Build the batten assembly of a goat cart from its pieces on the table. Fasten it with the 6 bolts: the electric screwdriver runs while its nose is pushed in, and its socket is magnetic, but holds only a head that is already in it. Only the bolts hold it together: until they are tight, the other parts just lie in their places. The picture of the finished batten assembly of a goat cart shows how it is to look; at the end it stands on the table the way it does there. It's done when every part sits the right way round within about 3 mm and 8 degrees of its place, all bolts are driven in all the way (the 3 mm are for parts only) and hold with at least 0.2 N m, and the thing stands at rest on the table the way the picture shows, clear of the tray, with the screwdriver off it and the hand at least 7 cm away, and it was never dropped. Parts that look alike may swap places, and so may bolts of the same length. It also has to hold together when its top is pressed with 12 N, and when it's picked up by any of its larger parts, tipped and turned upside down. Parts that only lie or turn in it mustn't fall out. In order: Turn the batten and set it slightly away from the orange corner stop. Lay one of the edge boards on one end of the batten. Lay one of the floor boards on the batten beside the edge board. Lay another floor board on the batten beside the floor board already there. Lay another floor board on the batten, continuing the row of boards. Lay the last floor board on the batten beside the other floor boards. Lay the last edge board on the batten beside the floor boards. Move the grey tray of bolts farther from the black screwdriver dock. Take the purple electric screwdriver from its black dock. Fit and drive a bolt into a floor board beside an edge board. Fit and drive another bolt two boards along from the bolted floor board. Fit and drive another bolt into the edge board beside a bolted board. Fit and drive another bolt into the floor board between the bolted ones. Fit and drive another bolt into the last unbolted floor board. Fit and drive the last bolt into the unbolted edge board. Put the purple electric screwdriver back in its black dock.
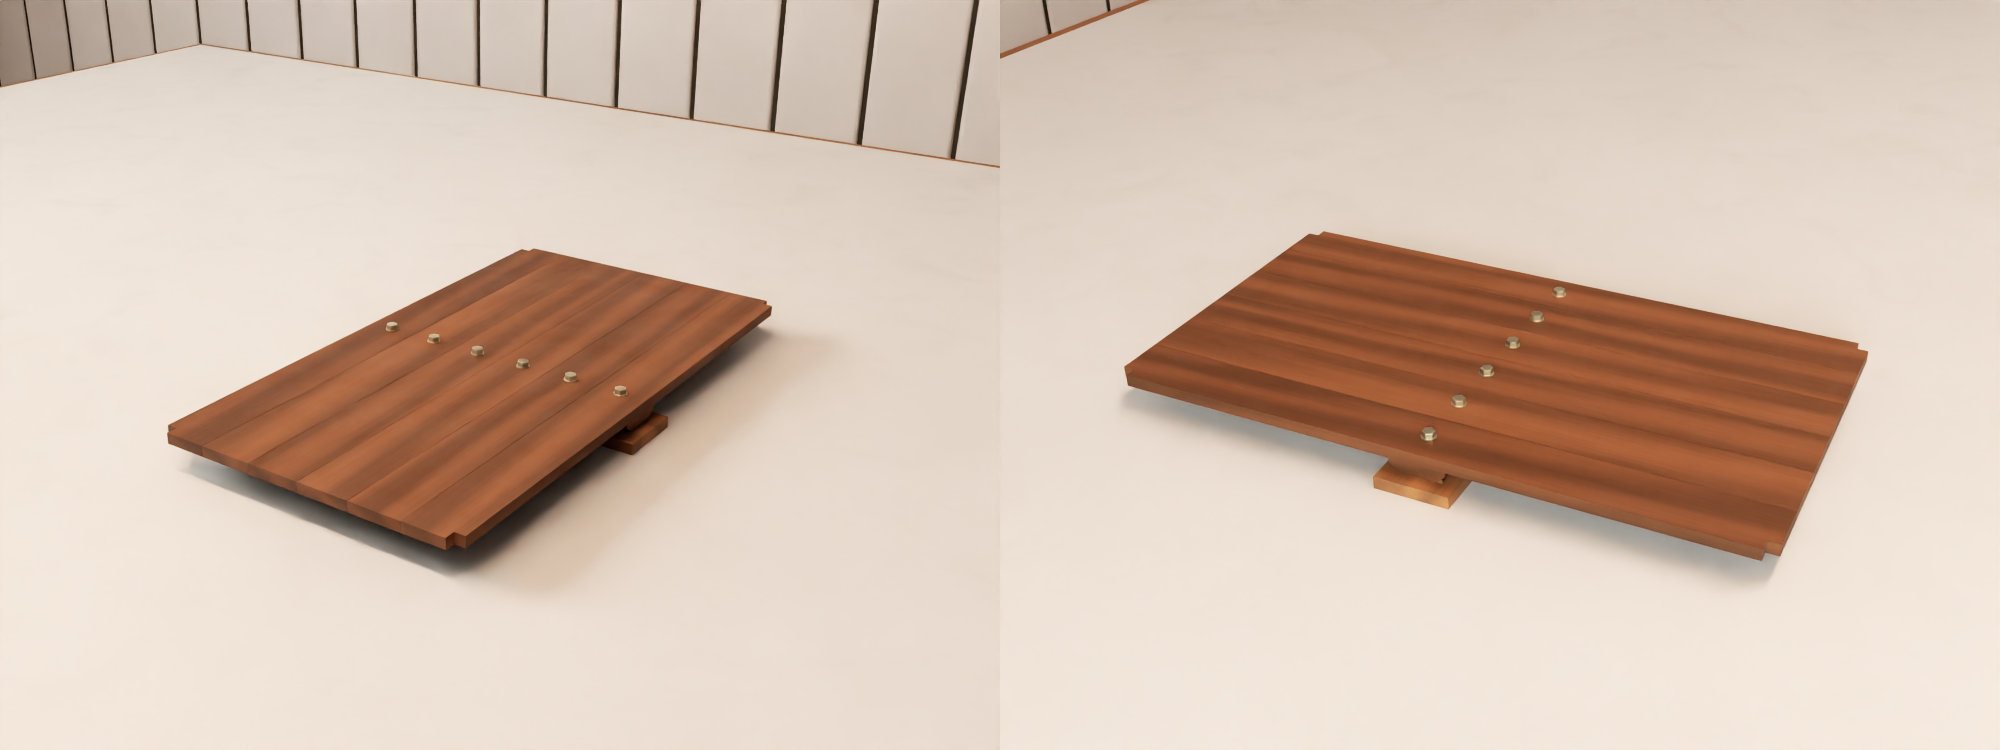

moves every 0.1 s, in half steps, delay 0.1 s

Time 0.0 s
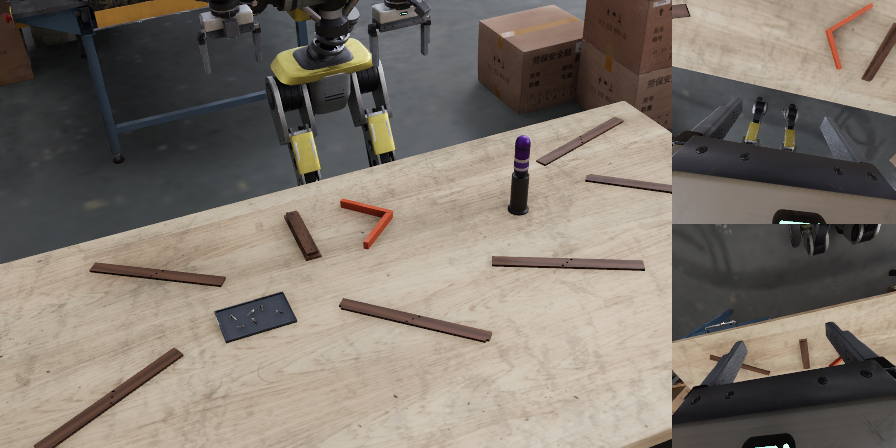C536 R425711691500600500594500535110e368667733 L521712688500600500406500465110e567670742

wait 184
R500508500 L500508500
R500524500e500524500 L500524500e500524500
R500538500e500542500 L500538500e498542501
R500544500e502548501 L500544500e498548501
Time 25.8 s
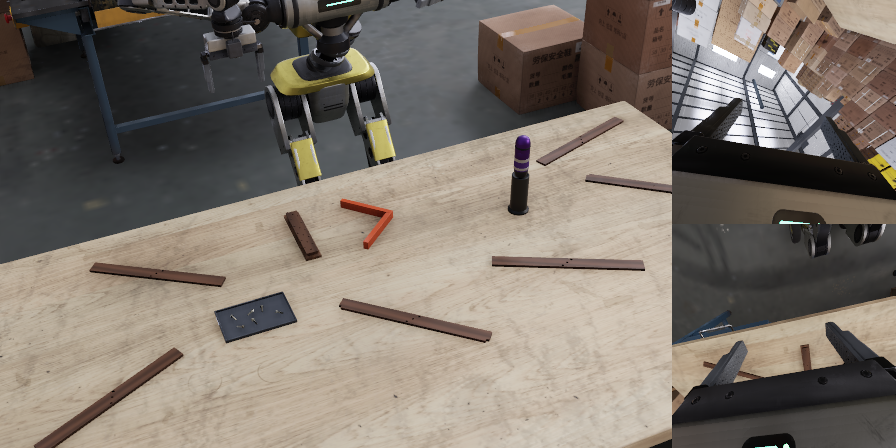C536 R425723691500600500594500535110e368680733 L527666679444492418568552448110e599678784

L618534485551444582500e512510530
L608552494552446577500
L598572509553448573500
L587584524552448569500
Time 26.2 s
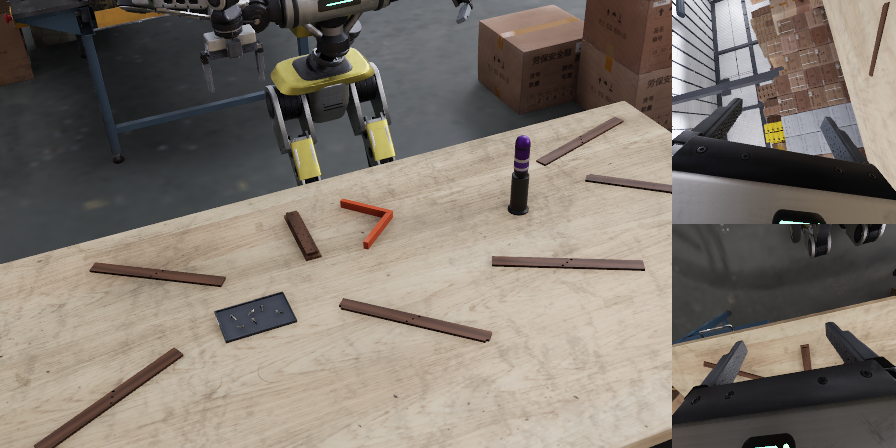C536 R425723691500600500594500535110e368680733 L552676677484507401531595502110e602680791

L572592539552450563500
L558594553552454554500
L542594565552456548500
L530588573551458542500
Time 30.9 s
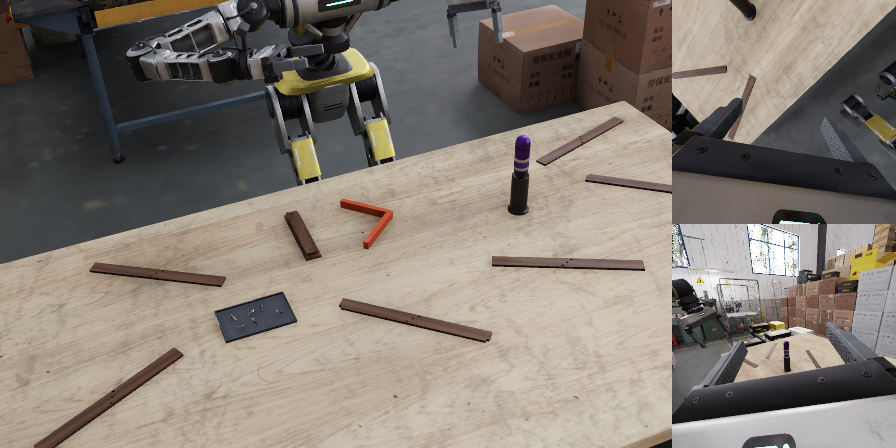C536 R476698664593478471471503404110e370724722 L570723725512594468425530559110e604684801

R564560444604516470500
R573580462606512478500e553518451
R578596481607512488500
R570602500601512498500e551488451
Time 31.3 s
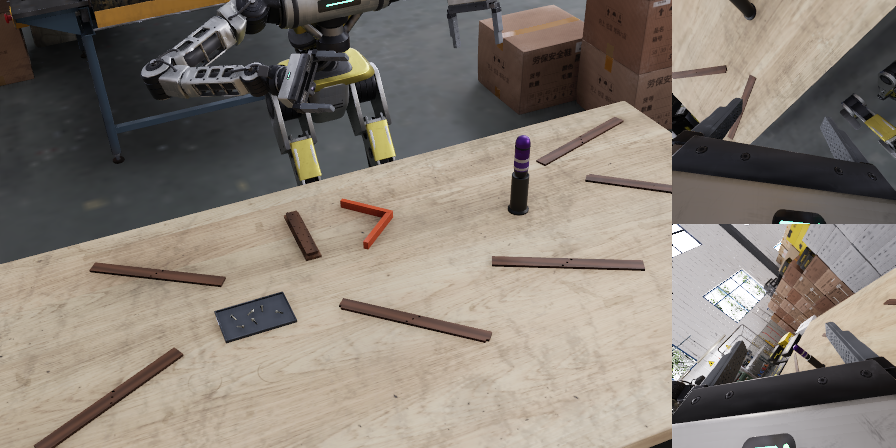C536 R491712653585493448471576442110e382728711 L570723725512594468425530559110e604684801

R549590512590514505500e540468456
R522570511579520510500e528456466
R498552509568524513500e519448476
R481536507559526511500e510444485
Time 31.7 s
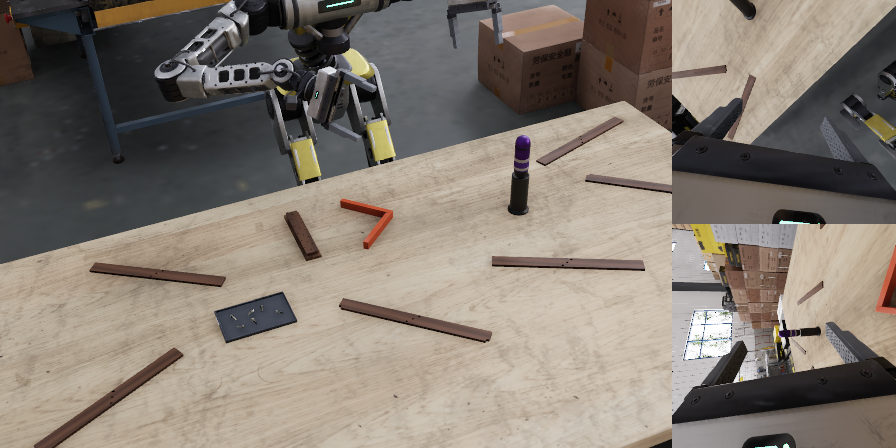C536 R500730654577532445465594505110e389719703 L570723725512594468425530559110e604684800

R468526504552530509500e502444491
R457520501548532510500e499444496
R452514505544534509500e496446499 Le500506500
R448510508540536510500e497448503
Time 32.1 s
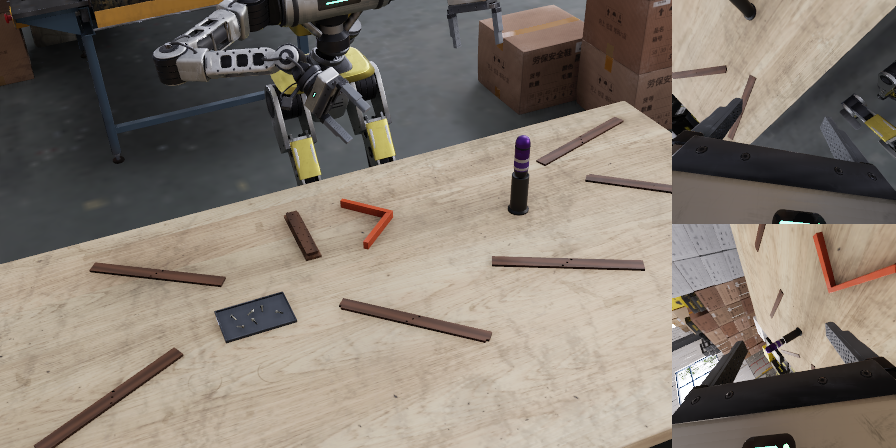C536 R492735655562558447465580548110e388707702 L570723725512594468425530559110e604684801

R446506508538536511500e495452505
R445500511534536510500e494454508
R444502515531536508500e492458510
R446502516529536509500e492462510
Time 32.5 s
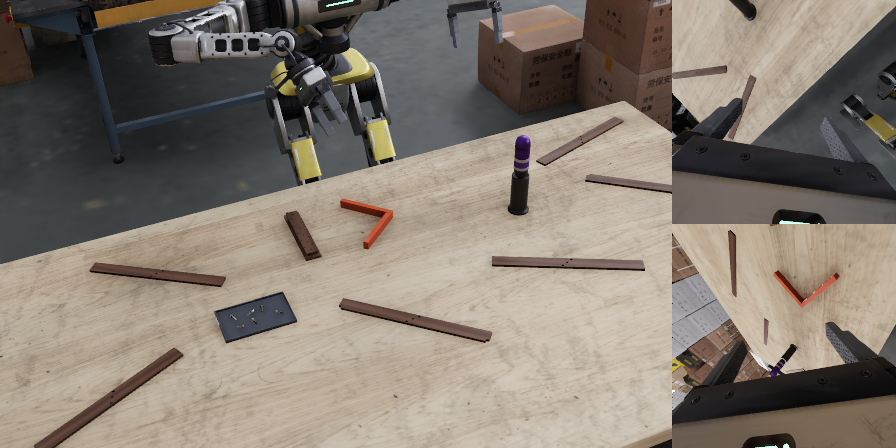C536 R480737658543576451478561576110e387697704 L570723725512594468425530559110e604684800

R449498518525534508500e495464512
R451496519523530508500e493468512
R456494520520528507500
R460494519518526506500e495476512
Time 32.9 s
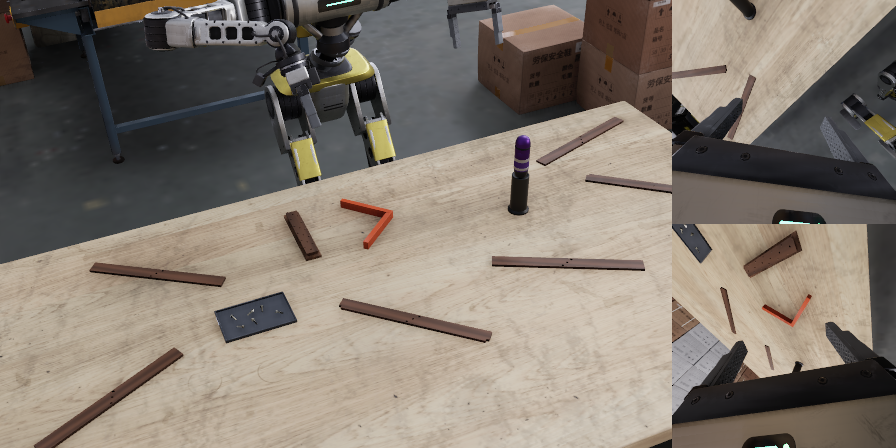C536 R469736662527587458497544590110e385691706 L570723725512594468425530559110e604684800

R463494518516524506500
R469492517514522505500e496480509
R475494513512518505500
R478496512507514504500e498486507
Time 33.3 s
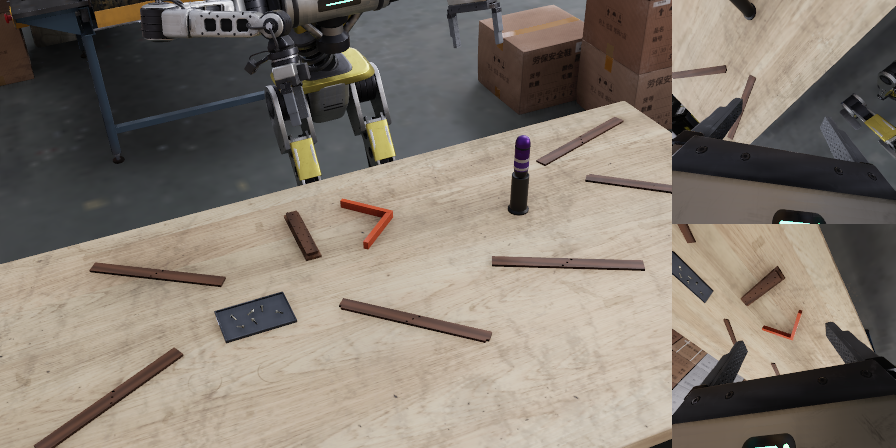C536 R461735666517592465512534593110e384687709 L570723725512594468425530559110e604684800

R484498510507510502500
R489498507504506501500
R494498502502504501500
hold
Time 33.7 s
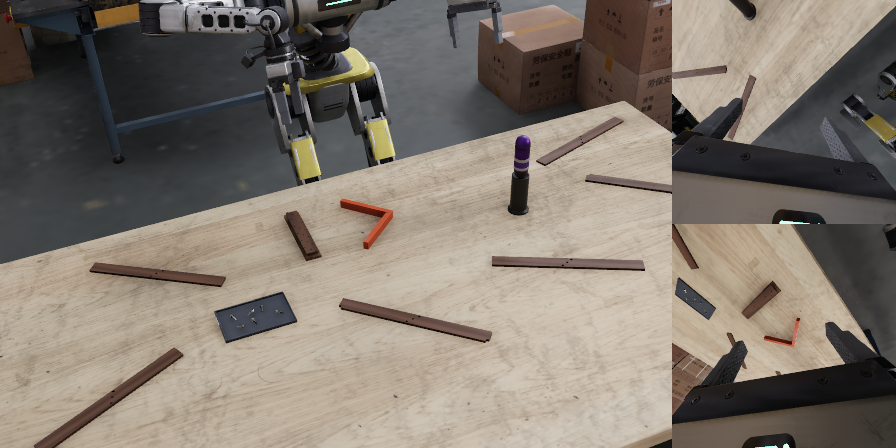C536 R458734668513594468518530594110e383686710 L570723725512594468425530559110e604684800

hold
hold
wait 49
R498500501 L499500498 B500500496
R490500503500502500500 L494500493500502500500 B500500488
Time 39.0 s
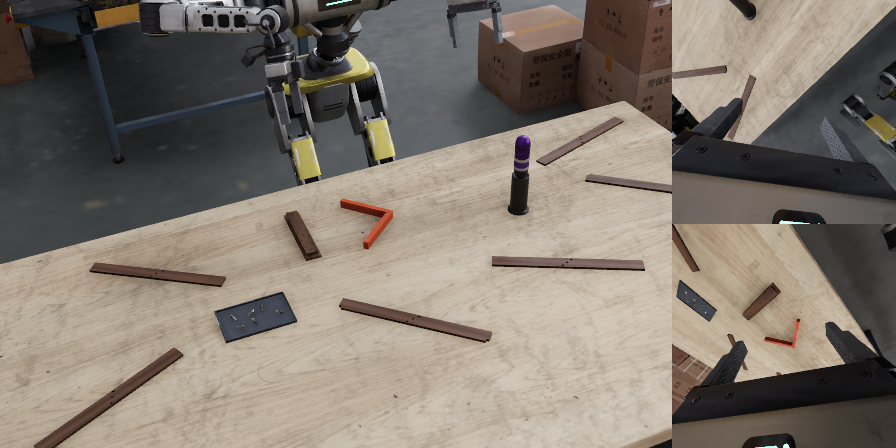C536 R458734668512594468518530594110e383686710 L570723725512594468425530559110e604684800

R478500504500504500500 L488500485500504500500 B500500478
R468500504500506500500 L482500478500506500500 B500500468
R463500508500508500500 L479500475500508500500 B500500458
R463500510500510500500 L474500474500508500500 B500500450
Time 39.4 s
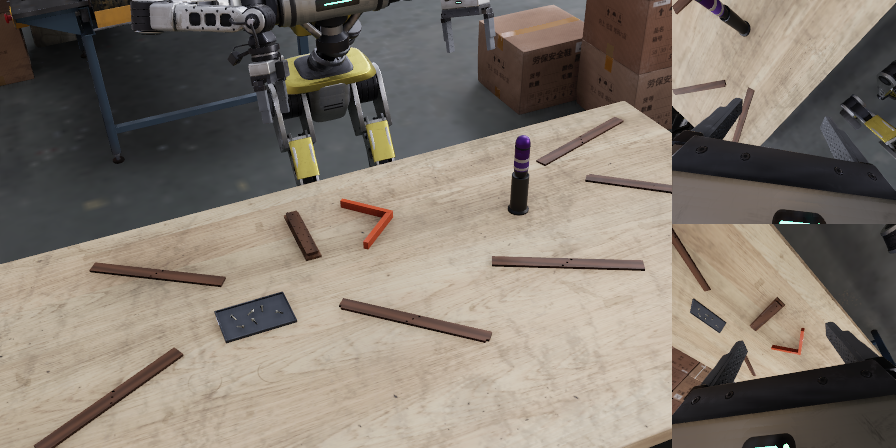C536 R443734671508594467529530591110e371688723 L561723714508594467432530567110e603682783

R466500511500508500500 L475500478500508500500 B500500443
R470500510500506500500 L478498481500508500500 B500500436
R474500511500506500500 L479498485498508501500 B500500430
R478500512500506500500 L480500489498506501500 B500500427
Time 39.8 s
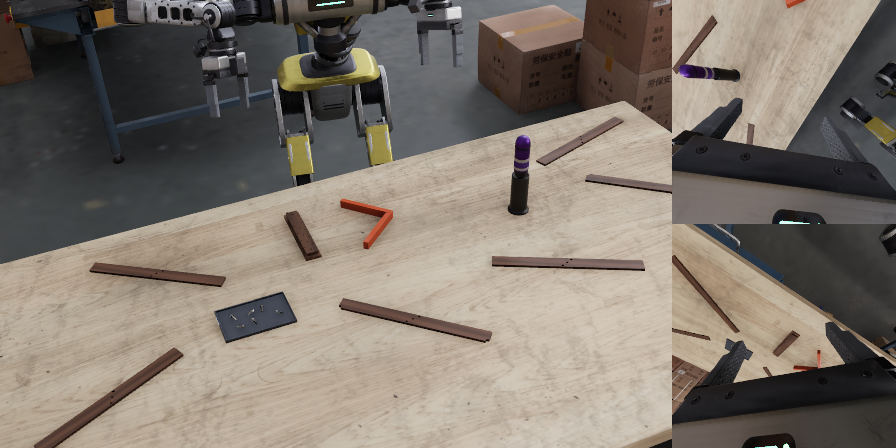C536 R414734683500594465550530581110e355691750 L539723696500594466451530582110e595680754

R484500510500506500500 L485500492500504500500 B500500424
R488500509 L488500493 B500500422
R491500506 L491500496500502500500 B500500421
R495500503 L496500499 B500500423
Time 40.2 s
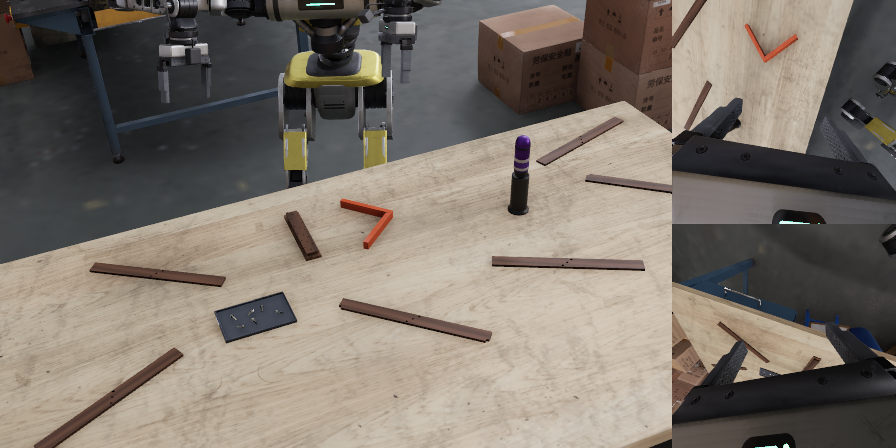C536 R386734704491594466570530565110e347693784 L510723683491594467474529592110e579679725

R500500500 L500500500 B500500425
R505500497 L506500500 B500500429
R508500492 L511500501500498500500 B500500434
R509500487502496499500 L515500502500496500500 B500500440
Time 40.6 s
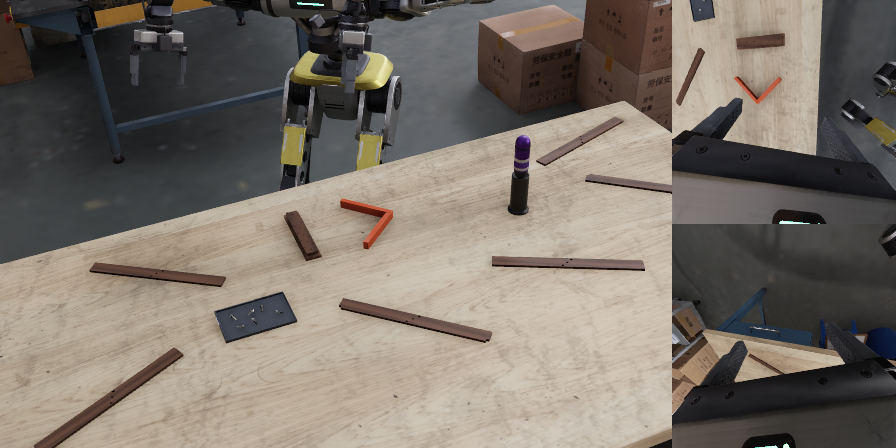C536 R368734727484594469583530547110e348692811 L484723679484594470496529595110e562679705

R512500482502494499500 L519500501500494500500 B500500447
R513500478500494500500 L523500500500494500500 B500500455
R514500474499494502500e502480477 L527500499500494500500 B500500463
R515500471501494502500 L531500498500492500500 B500500473
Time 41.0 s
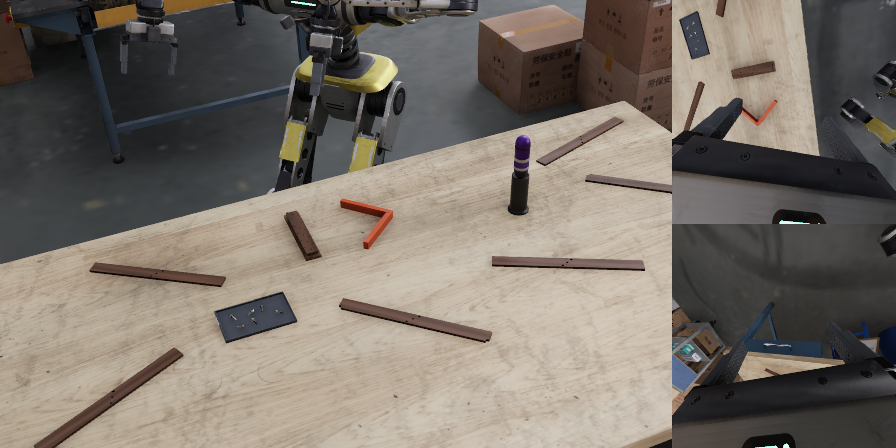C536 R361734740481594472588529538110e351689825 L470723679481594472507530595110e552681695

R516498467500492500500 L533500499500492500500 B500500483
R517500464500492500500 L535500499500492500500 B500500493
R518500466500492500500 L535500499500492500500
R514500474500492500500 L529500499500494500500
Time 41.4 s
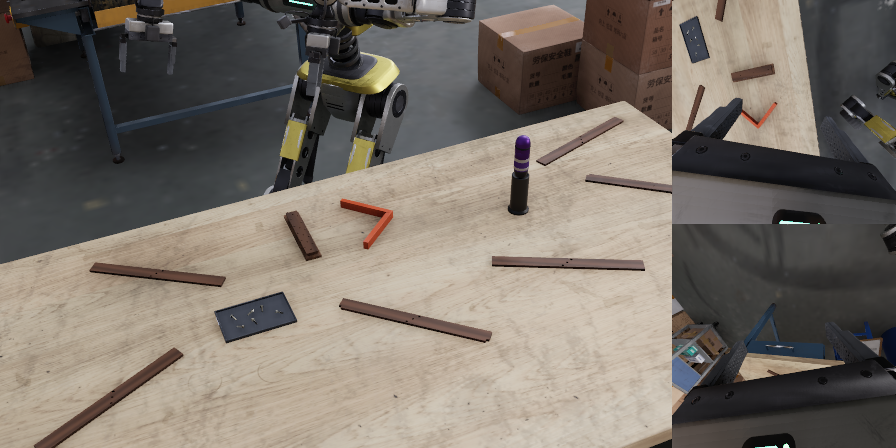C536 R362734738480594472587530539110e352686821 L472723679481594472505530595110e555684695

R508500485 L516500500500496500500
R505500495
hold
L500500500
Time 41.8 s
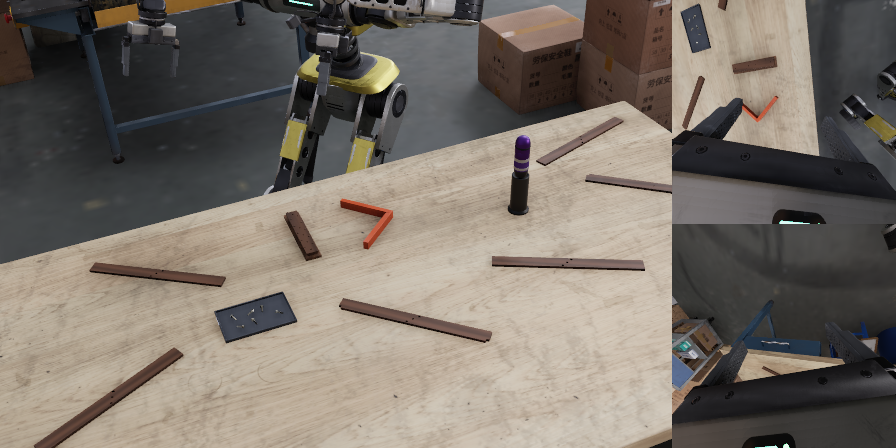C536 R364734735481594471586530541110e352685819 L476723678482594471502530595110e557685696

R499500498 L502500499
hold
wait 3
B503500500
B512500500
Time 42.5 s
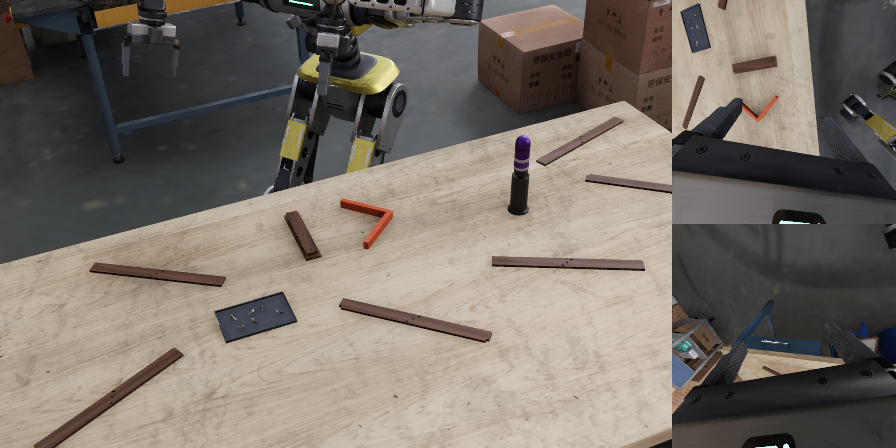C536 R363734734481594471586530541110e352685819 L476723678482594471503530595110e557685695

B523500500
B535500501
B544500501
B552500501
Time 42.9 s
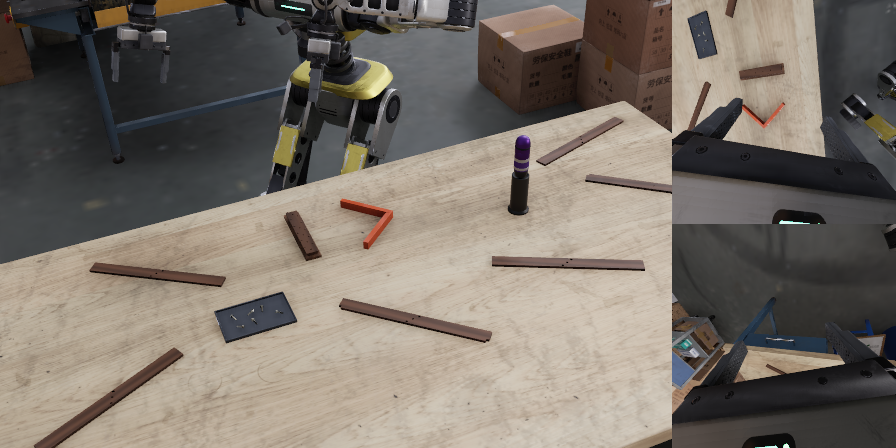C536 R356734722481594471586530541110e344685807 L468723666482594471502530595110e549685684

B558500500
B563500500
B564500501
R501500498 L502500499 B564500501
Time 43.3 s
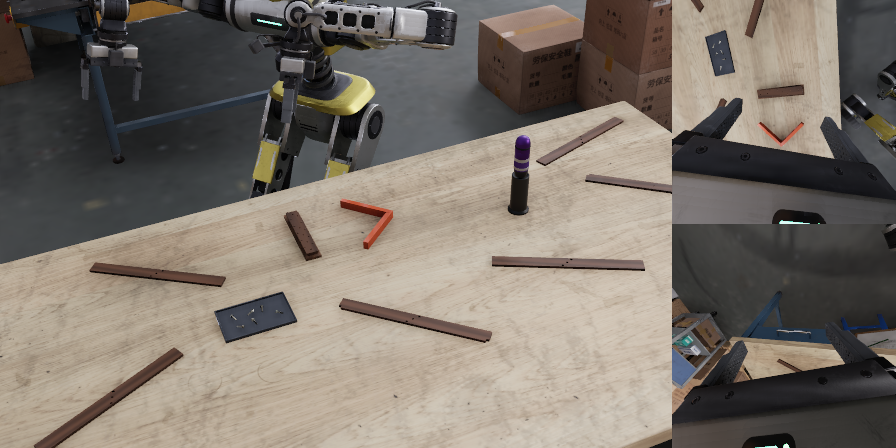C536 R341734699481594471586530542110e330685783 L454723643482594471502530595110e535685661

B561500501
R500500500 B556500501
B550500501
B542500500
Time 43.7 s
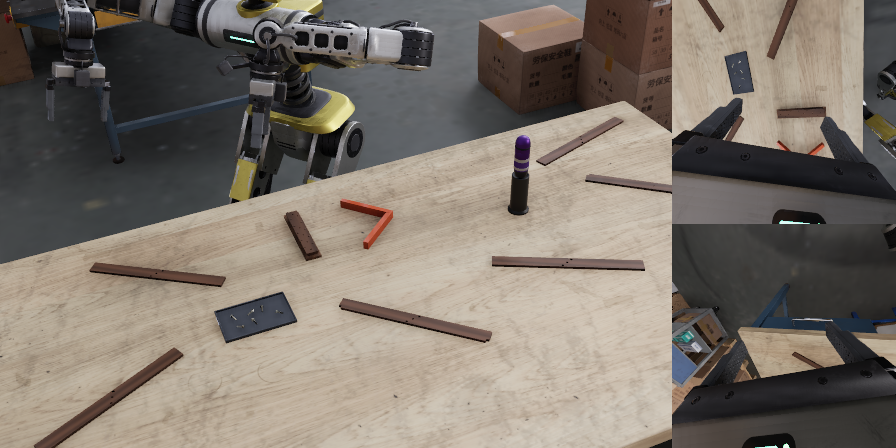C536 R328734677481594471586530542110e316685761 L441723622482594471502530596110e522685640

R501500502 L498500501 B532500500
B522500500
B510500501
R503498497 L507498502 B502500508
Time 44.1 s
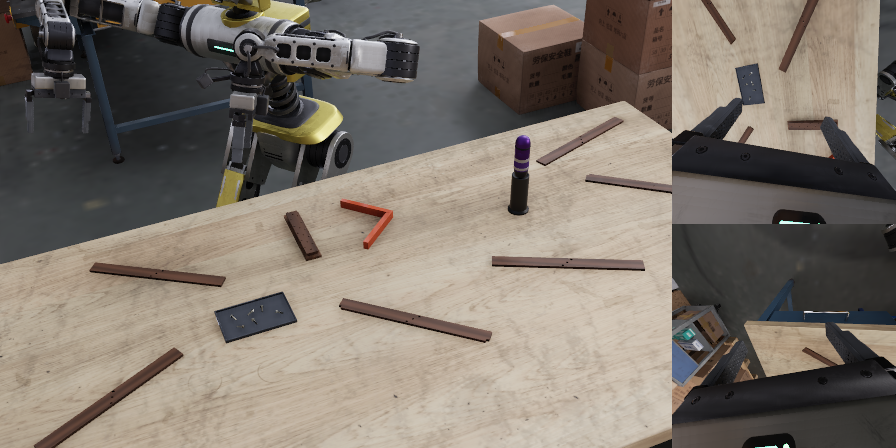C536 R322735668482594471586530542110e310685752 L435723612482594471502529596110e516685631

R511498487500496500500 L519498503500496500500 B499500523
R522498467500490500500 L537500500500490500500 B500500539
R528500457500488500500 L544502501500488500500 B500500546
R521500470500492500500 L532500504 B500500540
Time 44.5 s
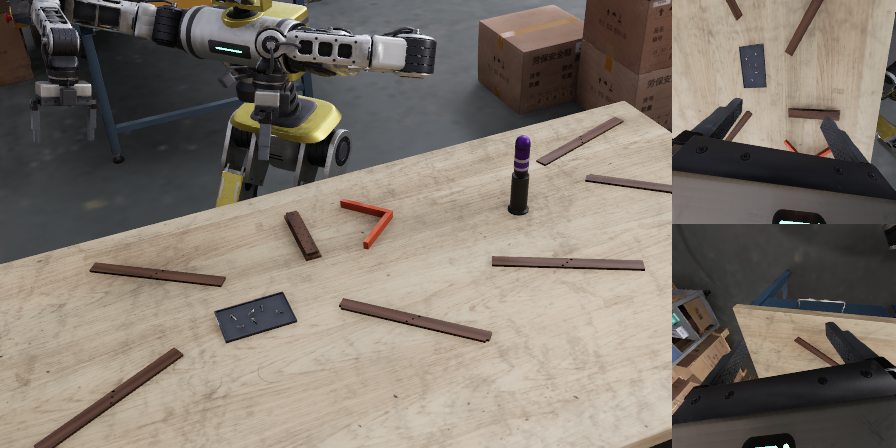C536 R334734651487594469578529555110e310684734 L454723614487594469487529595110e530688643

R501500498500500500500 L505498503 B500500524
R480500524498506501500 L472498495500506500500
R468500535498510501500 L454500492500510500500
R473500532500510500500 L461500494500510500500
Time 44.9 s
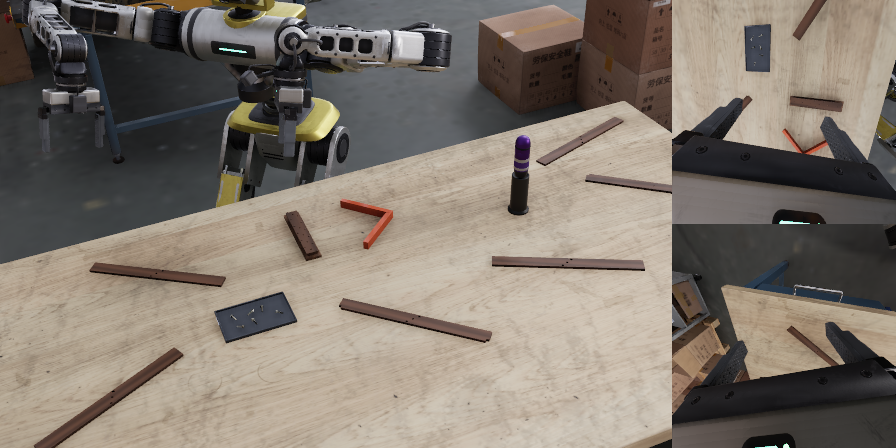C536 R334734650486594468577530556110e309685732 L455723615487594468486530594110e531687645

R486500518 L481500497
hold
hold
R499500502 L500502500
hold
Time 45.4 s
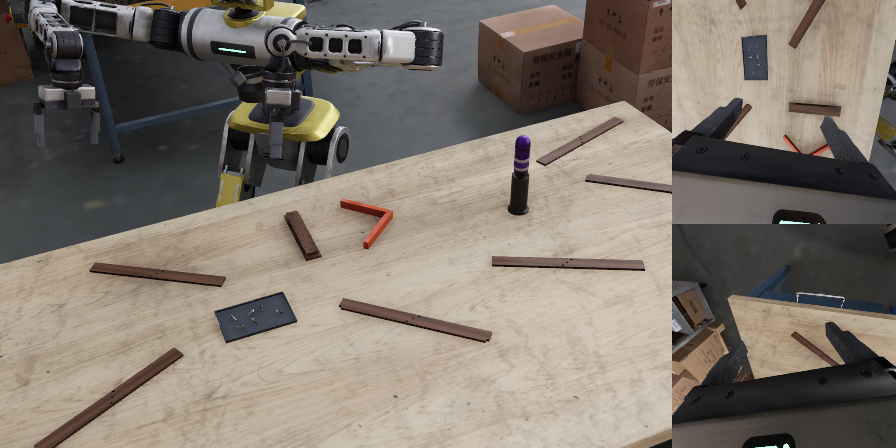C536 R332734653486594469579530554110e308686735 L452723614486594469488530595110e529686644

R500500500 L500500500
hold
R500500500 L500500500
hold
L501506502500504500496
L501518504501514498500
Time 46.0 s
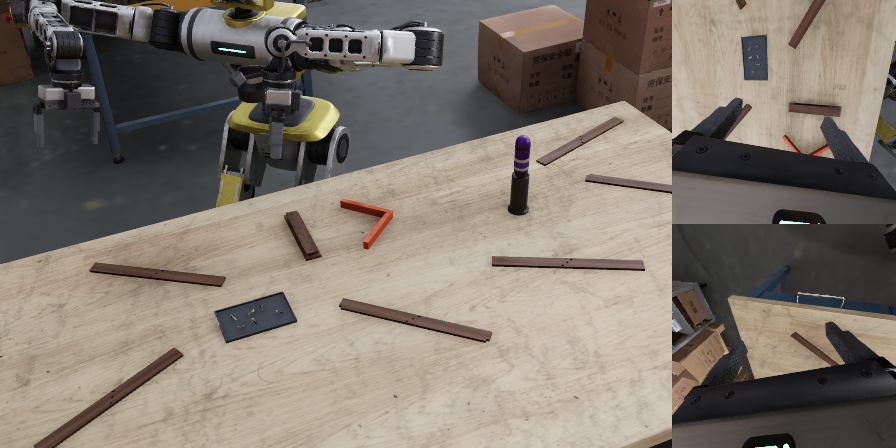C536 R332734653486594469579530554110e308686735 L452723614486594469488530595110e530686644

L503536510504526493489
L505556517505542488500
L508570523507556486489
L513578524508562485500
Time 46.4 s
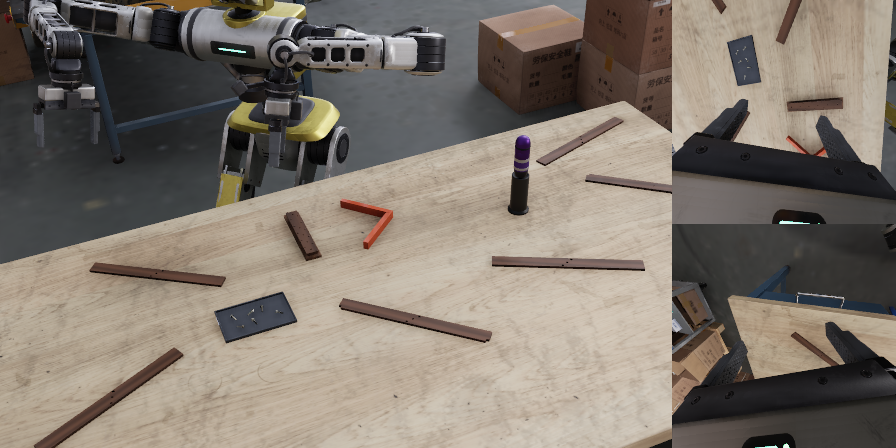C536 R332734653486594469579530554110e308686735 L453733617485596476514527595086e532691644

L515584525510566483488
L513586524510568483500e501520498
L511584524508568483489
L512582522508568483500
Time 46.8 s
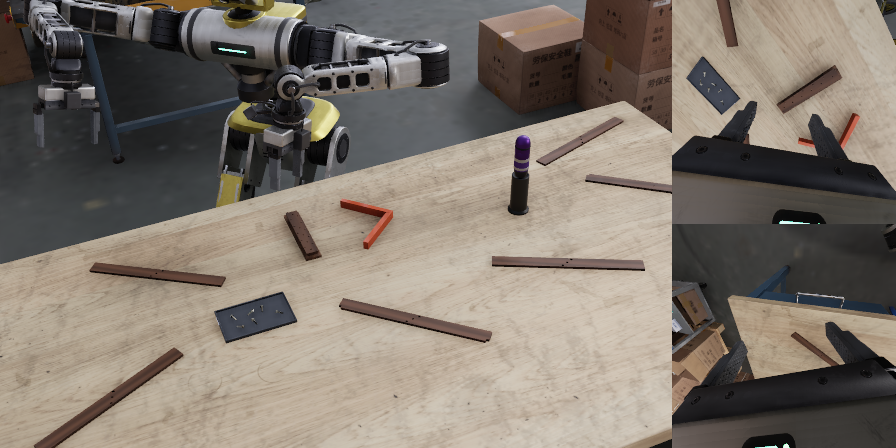C536 R332734653486594469579530554110e308687735 L456752623489599489562515577063e532696643

L514584521508566483492
L513582519507558486500
L513578517506546490500e485512483
Re500496500 L507570511505528495500
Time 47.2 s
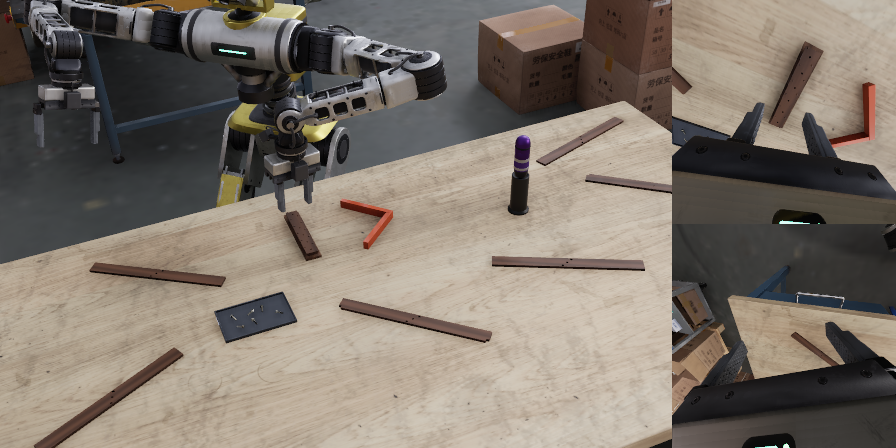C536 R332734653486594469579530554110e308686735 L459770627498600498591503541054e529700639

L503560505501512498500e484514488
L501546502499504498500
L500526500500500500503
L502514499500500500500
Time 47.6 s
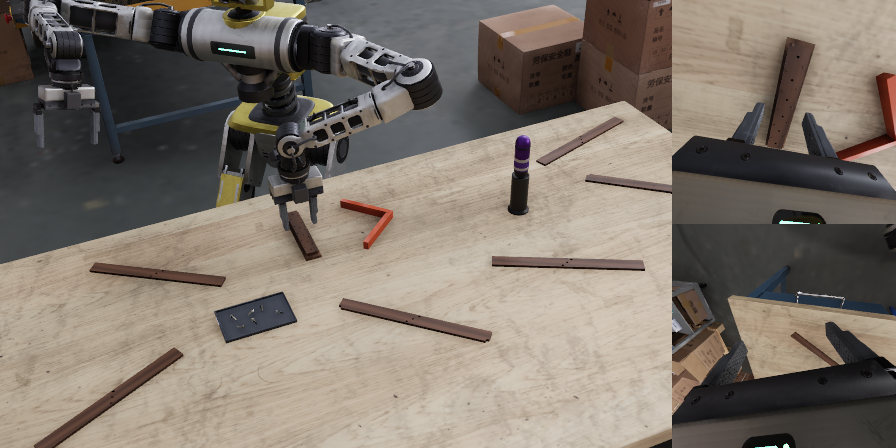C536 R332734653486594469579530554110e308686735 L459782628500600500595500532054e527703637

L500504500500500500497
hold
hold
hold
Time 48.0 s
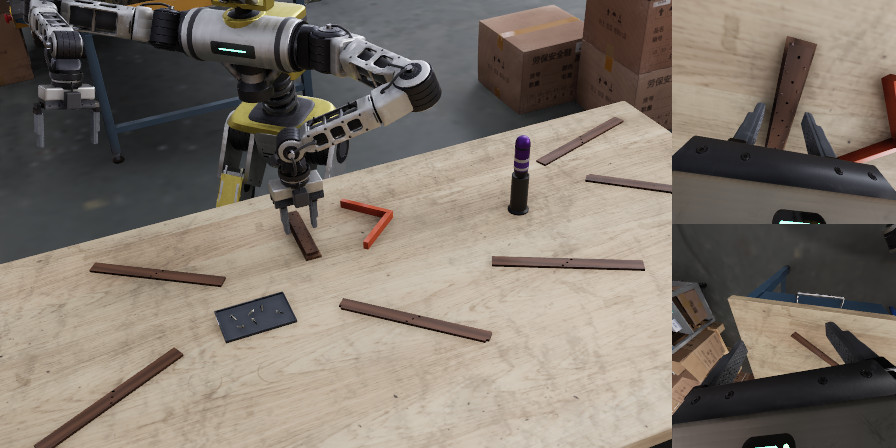C536 R332734653486594469579530554110e308686735 L459783628500600500595500532052e526703637

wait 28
L500502500
L502508499
L502514499
L502514499
L501510502
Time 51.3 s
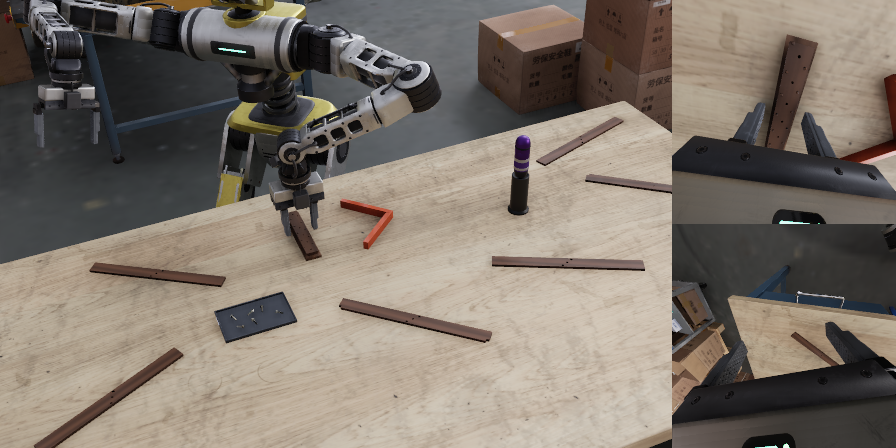C536 R332734653486594469579530554110e308686735 L460785628500600500595500532052e526704637

L501508502
L500506500
hold
hold
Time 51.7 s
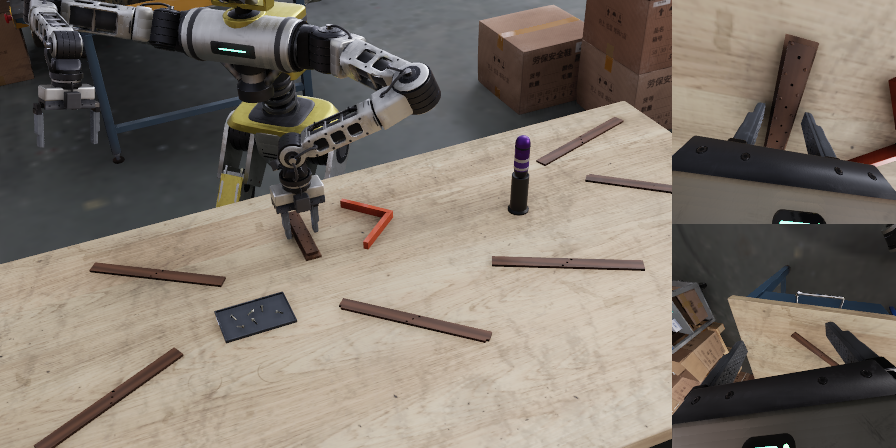C536 R332734653486594469579530554110e308686735 L460787628500600500595500532052e526704637

L500500500500500500463
hold
hold
hold
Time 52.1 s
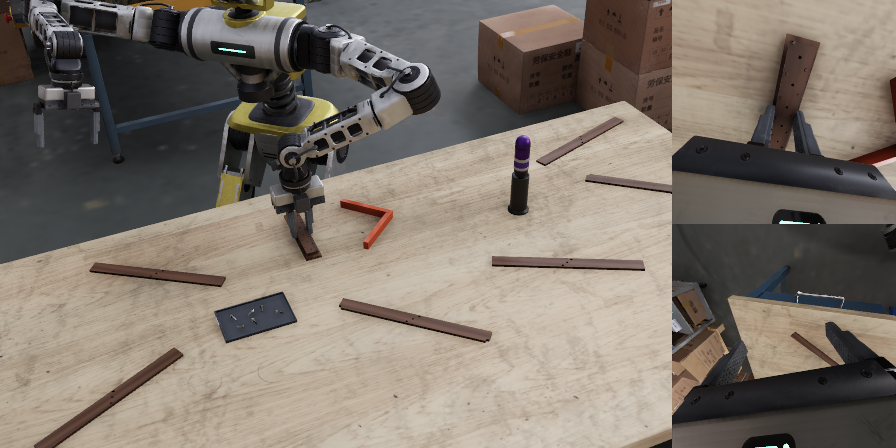C536 R332734653486594469579530554110e308686735 L460787628500600500595500532027e526704637

L500496500
L500482500
L499466498
L499448498
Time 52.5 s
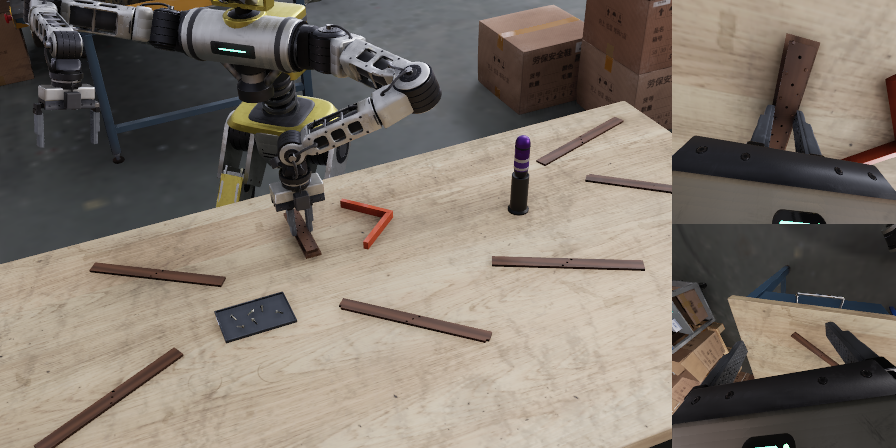C536 R332734653486594469579530554110e308686735 L460783628500600500595500532027e527703637

L498440501
L498452501
L500470500
L499486498
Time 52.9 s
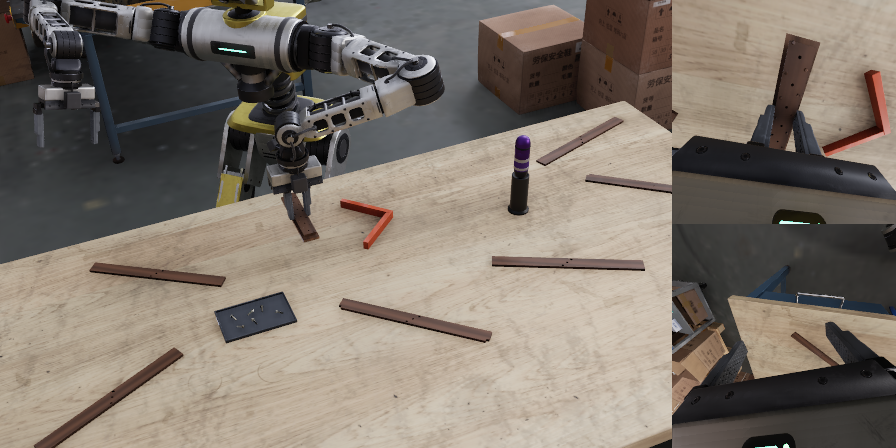C536 R332734653486594469579530554110e308686735 L460773628500600500595500532027e529701639

hold
hold
hold
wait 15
L496502499500506500500
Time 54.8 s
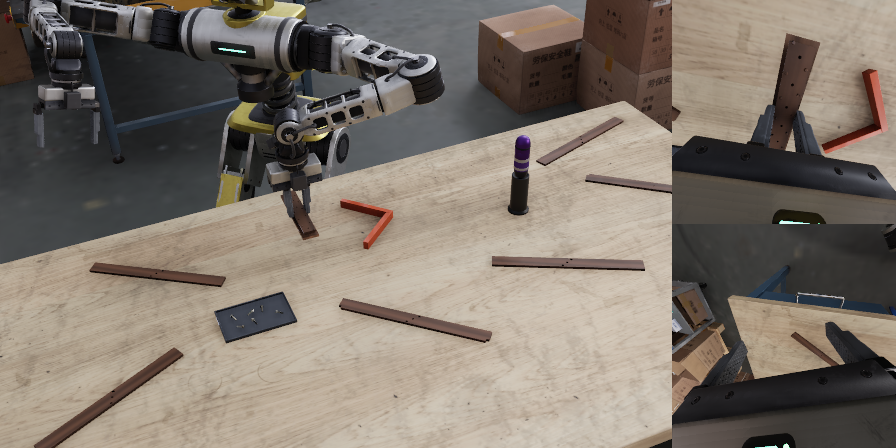C536 R332734653486594469579530554110e308686735 L459772628500600500595500532027e529700639

L491506498500516500500
L485508498500524500500e482492486
L478510496500532500500
L476512494500536500500
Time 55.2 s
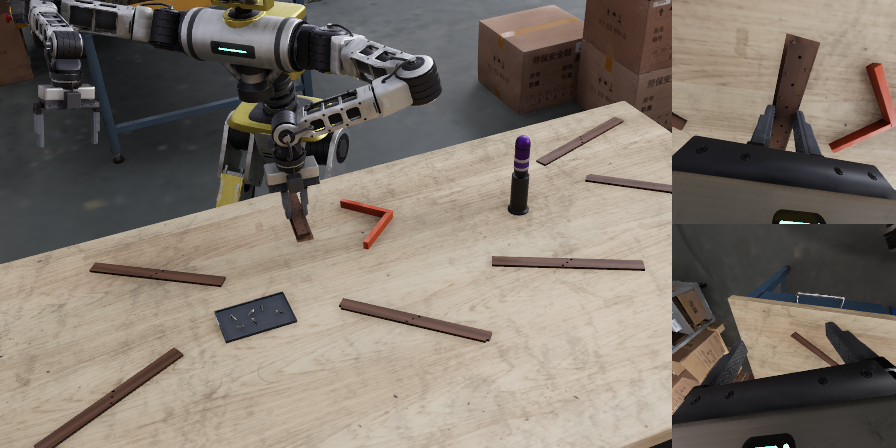C536 R332734653486594469579530554110e308686735 L457773628500600500598500518027e525699636

L478514494500538500500
L476518494500538500500
L476528494500536500500
L482536494498526501500
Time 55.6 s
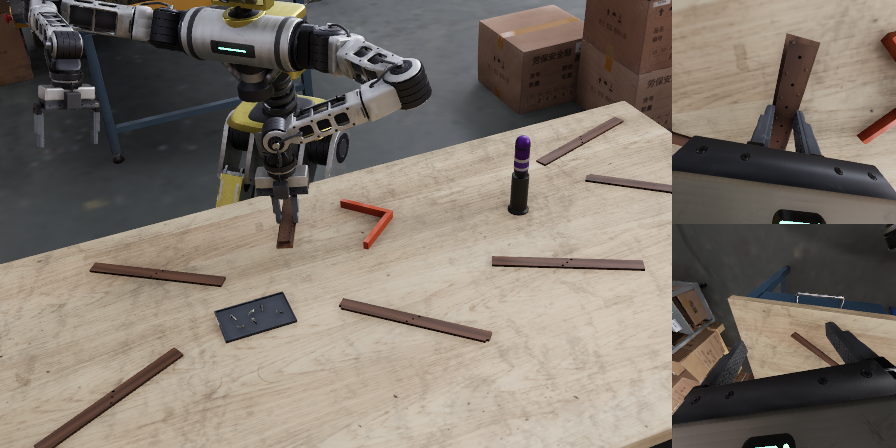C536 R332734653486594469579530554110e308686735 L451777626501600501599499489027e518700632

L493540498498512501500
L499532498500504500500
L501524498
L502516499
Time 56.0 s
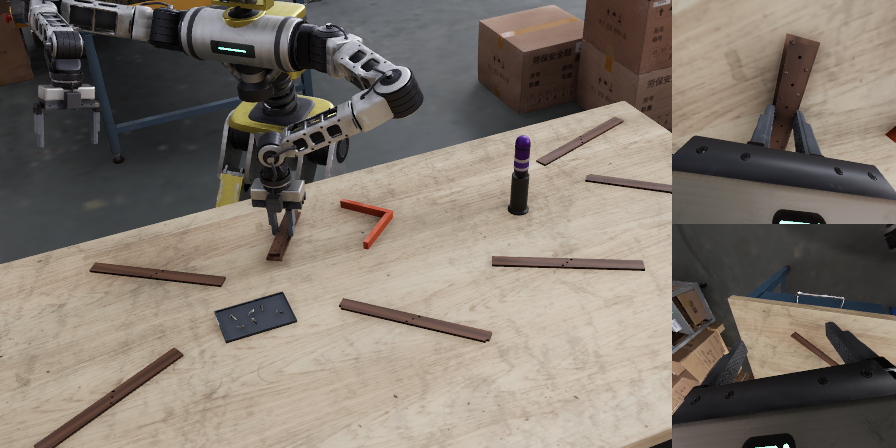C536 R332734653486594469579530554110e308686735 L450785625501600500598499480027e516703630

L500510500
hold
hold
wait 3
L500504500500500500525
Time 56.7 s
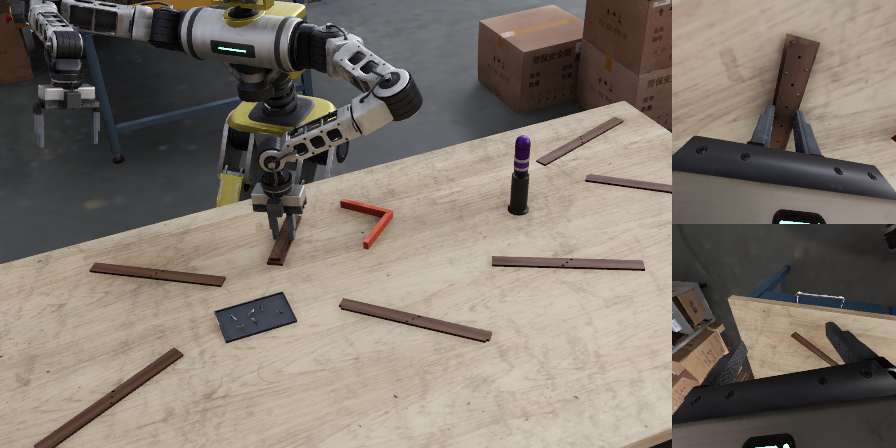C536 R332734653486594469579530554110e308686735 L450787626501600500598499480027e516704630

hold
hold
hold
hold
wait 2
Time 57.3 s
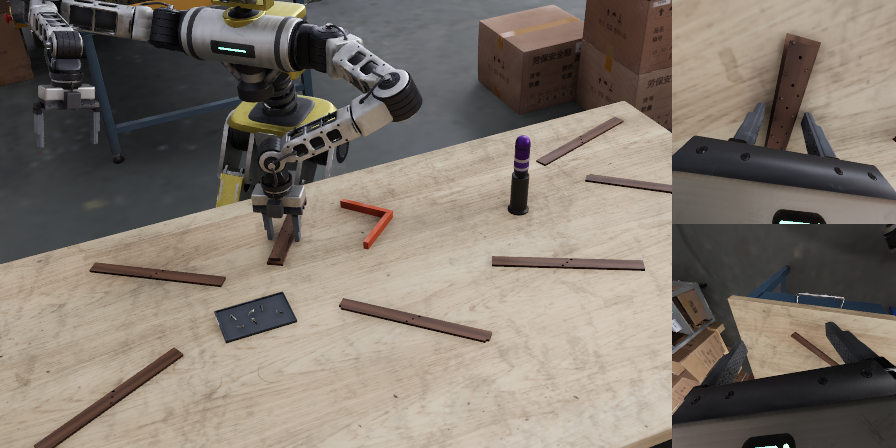C536 R332734653486594469579530554110e308686735 L450787626501600500598499480052e516704630

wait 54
L500488500e500488500
Re500504500 L500472500
L508458490500494500500e515482510
L519448478500486500500
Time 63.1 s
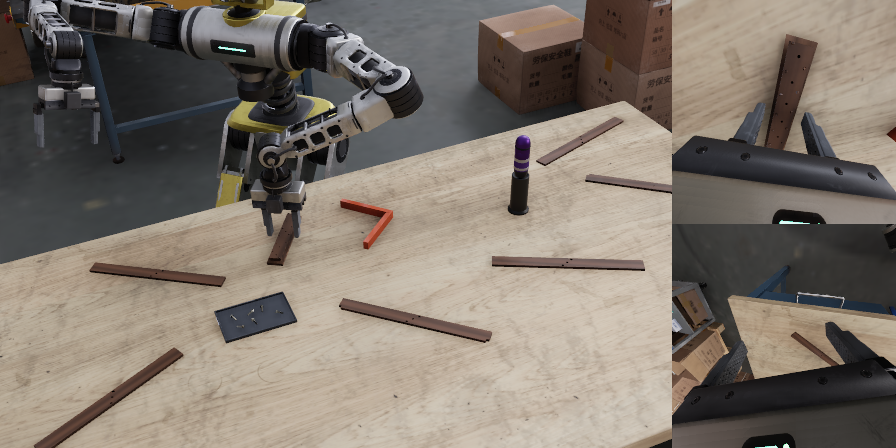C536 R332735653486594469579530554110e308686735 L451782625501600500598499482052e518702631

L536456457500474500500
L553480436500460500503
L562494423500454500500
L563496419500454500496
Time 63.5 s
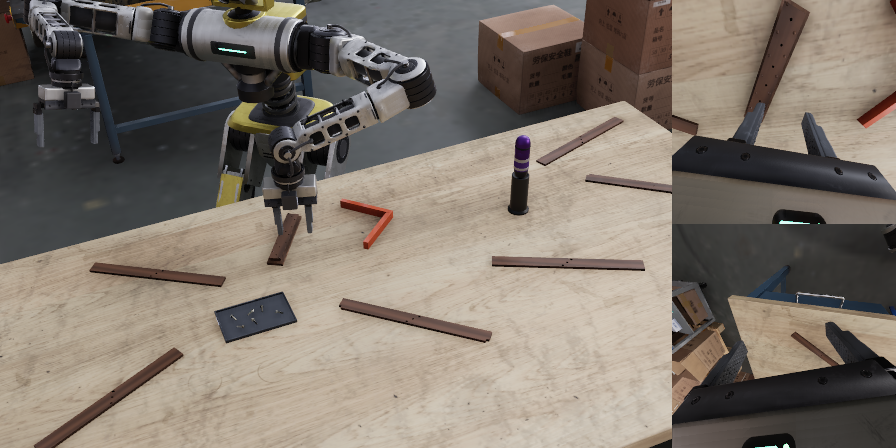C536 R332734653486594469579530554110e308686735 L461776612500600500600500509055e526701637

L564494421500454500500e516498512
L562494423499452498500
L560496424499452498500
L561498426500454500500
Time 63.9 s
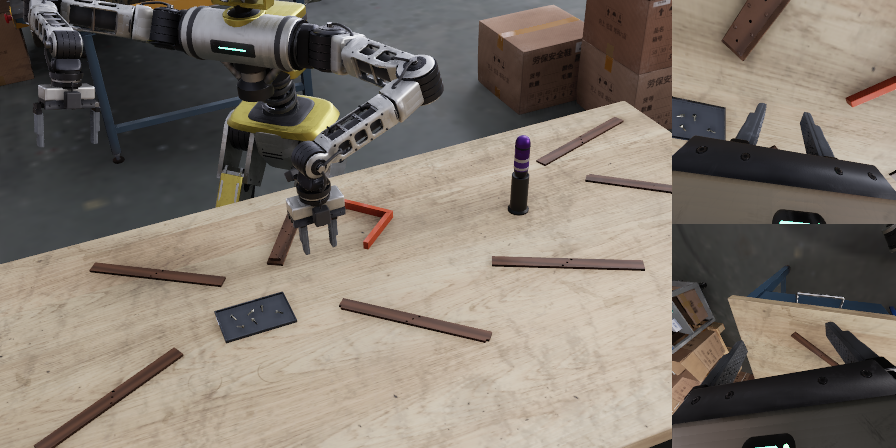C536 R332734653486594469579530554110e308686735 L475775594501600501590499544049e528701638

L560496422498454501500
L559494420498452499503
L562494421499454498500e477498483
L564496423500454500494
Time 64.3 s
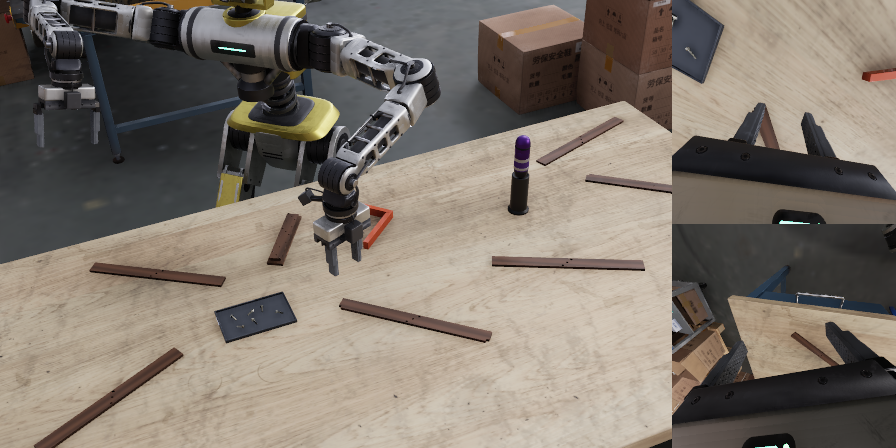C536 R332734653486594469579530554110e308686735 L488774577500600501568499573052e525701636

L563498425498454501500
L558506429498456499500
L543524445498468499500
L525546469499482498500
